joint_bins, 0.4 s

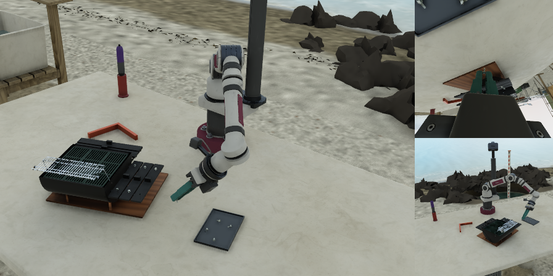R joints -42 60 68 -65 91 -50, 429 188 84, 19 -63 -75, 96 -4 27, 6. Camera 1178 902 839, -68 -55 -49, -64 77 1

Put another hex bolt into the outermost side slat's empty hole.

127 132 159 47 138 95 21
